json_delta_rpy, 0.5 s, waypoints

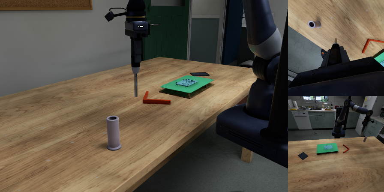R 322 409 265, 0 0 -100, 96 -28 0, 28. Base. Camera -385 862 417, 78 -53 -33, -57 -82 -1

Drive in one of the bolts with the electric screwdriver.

{"arm": {"position": {"x": 51.5, "y": -104.8, "z": -7.5}, "rotation": {"roll": -0.2, "pitch": -0.2, "yaw": -30.4}, "grip": 0.00}, "base": {"forward": -0.2, "left": 0.6, "turn_left": 0.0}}
